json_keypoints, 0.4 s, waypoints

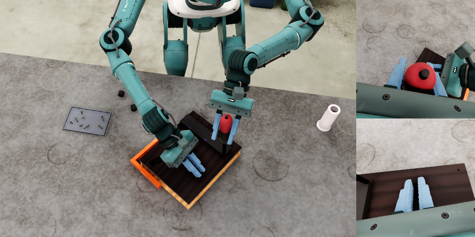R 706 -129 826, 50 56 -66, 75 -66 0, 11. L 682 -68 976, 69 -30 -66, -45 -89 -6, 34. Base. Camera 1154 -239 1830, -54 6 -84, 10 100 0
{"right": {"points": [646.8, -196.2, 904.9, 694.7, -118.4, 825.6, 718.0, -138.8, 825.7]}, "left": {"points": [599.5, -32.3, 1055.6, 669.8, -92.2, 974.4, 694.0, -44.4, 977.9]}, "base": [0.0, 0.0, 0.000]}

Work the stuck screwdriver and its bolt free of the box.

{"right": {"points": [646.6, -196.4, 899.9, 693.8, -119.1, 819.7, 717.2, -139.5, 819.8]}, "left": {"points": [596.5, -38.0, 1053.1, 671.2, -90.3, 973.7, 685.0, -63.3, 974.7]}}
